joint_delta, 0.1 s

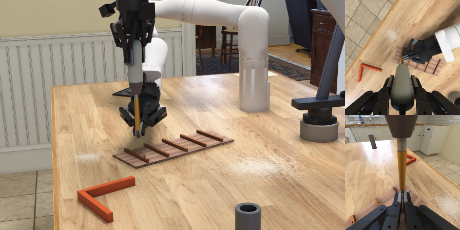R joints -28 79 -59 124 16 -22 71, 490 -3 71, 30 84 -45, 94 -34 0, 2. L joints 31 33 -7 70 4 77 11, 497 21 263, 0 0 -100, -76 -65 0, 36. Camera 678 1230 450, -21 -94 -27, -97 22 -3

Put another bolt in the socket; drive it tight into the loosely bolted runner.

R501500501499499500500499 L490501481497511503573490
